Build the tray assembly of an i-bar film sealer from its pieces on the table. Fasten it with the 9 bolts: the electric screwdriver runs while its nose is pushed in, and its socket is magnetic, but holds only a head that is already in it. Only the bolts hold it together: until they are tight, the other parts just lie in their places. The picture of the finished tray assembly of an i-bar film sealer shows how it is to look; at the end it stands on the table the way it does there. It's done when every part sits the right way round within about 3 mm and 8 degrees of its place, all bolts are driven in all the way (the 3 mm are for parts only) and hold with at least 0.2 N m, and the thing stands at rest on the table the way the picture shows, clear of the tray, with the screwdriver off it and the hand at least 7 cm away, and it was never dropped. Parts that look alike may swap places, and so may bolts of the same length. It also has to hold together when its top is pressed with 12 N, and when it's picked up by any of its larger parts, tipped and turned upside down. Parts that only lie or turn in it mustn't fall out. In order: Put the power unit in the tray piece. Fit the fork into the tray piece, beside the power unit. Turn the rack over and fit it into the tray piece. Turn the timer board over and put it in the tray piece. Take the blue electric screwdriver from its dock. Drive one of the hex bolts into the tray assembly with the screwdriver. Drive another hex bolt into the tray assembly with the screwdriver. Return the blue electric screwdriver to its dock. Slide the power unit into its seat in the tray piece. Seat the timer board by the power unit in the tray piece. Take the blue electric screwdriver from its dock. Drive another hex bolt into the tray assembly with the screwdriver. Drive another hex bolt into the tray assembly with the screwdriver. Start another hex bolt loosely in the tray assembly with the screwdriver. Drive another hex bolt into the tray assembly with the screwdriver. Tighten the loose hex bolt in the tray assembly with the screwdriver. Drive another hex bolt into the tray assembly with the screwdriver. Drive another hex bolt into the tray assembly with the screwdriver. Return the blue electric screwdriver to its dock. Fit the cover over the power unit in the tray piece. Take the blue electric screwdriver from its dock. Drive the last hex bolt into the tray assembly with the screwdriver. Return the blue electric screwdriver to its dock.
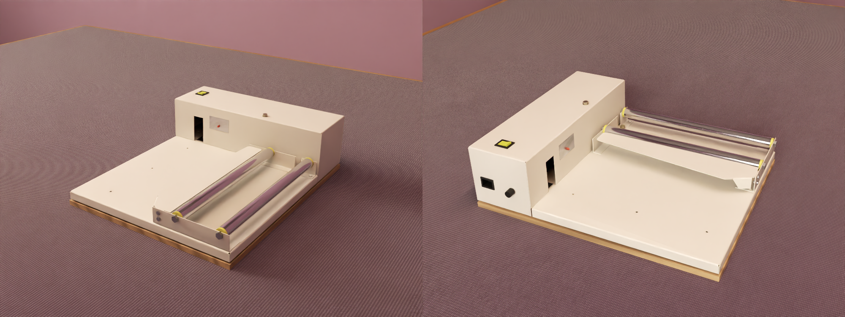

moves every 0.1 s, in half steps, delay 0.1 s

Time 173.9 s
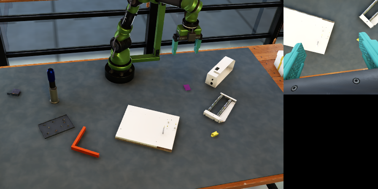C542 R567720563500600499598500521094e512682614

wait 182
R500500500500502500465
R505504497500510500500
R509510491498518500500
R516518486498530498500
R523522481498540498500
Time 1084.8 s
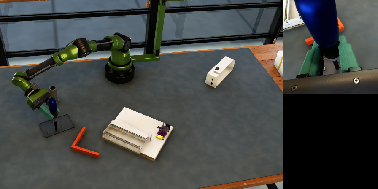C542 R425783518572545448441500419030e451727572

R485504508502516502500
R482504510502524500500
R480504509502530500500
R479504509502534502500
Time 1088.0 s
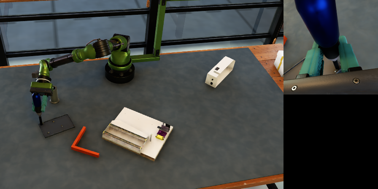C542 R405784525496546411400500505030e474720563

R503490492502498498500
R503484490506496499500
R506486483518490501500
R510492475530484500500
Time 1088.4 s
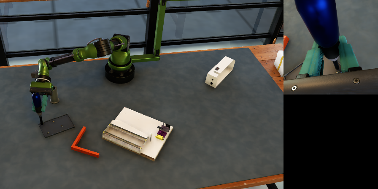C542 R406782522500553415400500500030e476719563

R513500467538480501500
R519508464542476504500
R523512467544476506500e512526484
R527514469543476508500
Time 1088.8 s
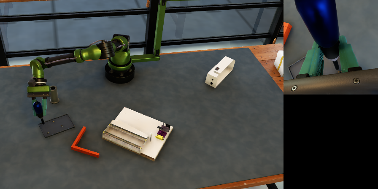C542 R410783515511577437401500483030e479723561

R532518474541472510500
R533518480535468511500
R534514491527462510500
R536512499521456509500
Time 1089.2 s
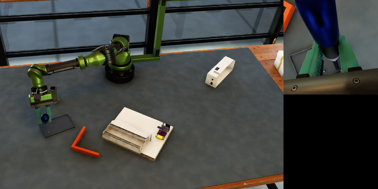C542 R417787511516592464409500459030e480727559

R538512505517454510500
R541510510515452510500
R540510516515450510500
R536512519512452512500e531498496
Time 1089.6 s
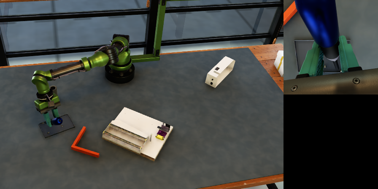C542 R426790513517597483430500429030e484726559

R533512523512452514500
R533512527510452516500
R530512531508450517500
R525512534508450517500
